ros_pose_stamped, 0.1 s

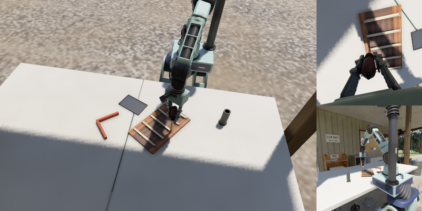R 562 -39 146, 3 -1 -100, -50 -87 -1, 30. Base. Camera 1290 -49 1035, -66 -6 -75, -15 99 5
pose: {position: {x: 0.5618, y: -0.0389, z: 0.1459}, orientation: {x: -0.966, y: 0.256, z: -0.016, w: 0.001}}
gripper: {position: 0.0302}
base: {forward: 0.0000, left: 0.0000, turn_left: 0.000}

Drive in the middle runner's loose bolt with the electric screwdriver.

pose: {position: {x: 0.5615, y: -0.0390, z: 0.1411}, orientation: {x: -0.966, y: 0.257, z: -0.016, w: -0.001}}
gripper: {position: 0.0014}
base: {forward: 0.0000, left: -0.0001, turn_left: 0.000}
